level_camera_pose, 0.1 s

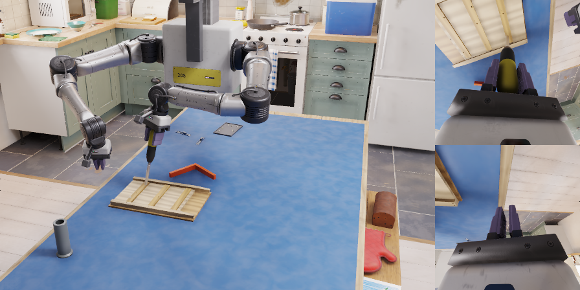R -442 795 1596, -1 96 27, -100 0 -2, 10. L -230 674 1554, -21 98 -5, -71 -12 70, 32. Base. Camera 877, 0 41 91, 100 0 0
R389699649499596527400500498010 L442669639479598495429488570032 B500500500

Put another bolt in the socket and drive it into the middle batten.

R390699649499596528400500498010 L449670640466594493431481570000
